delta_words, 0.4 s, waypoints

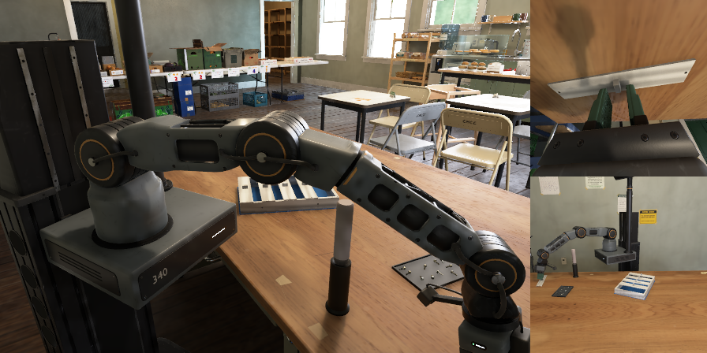R 331 480 365, 16 97 -18, 74 0 67, 26. Base. Camera 514, -1 38 93, 100 2 0

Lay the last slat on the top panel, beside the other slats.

R down 2 away 1 tipaway 0 B500500500
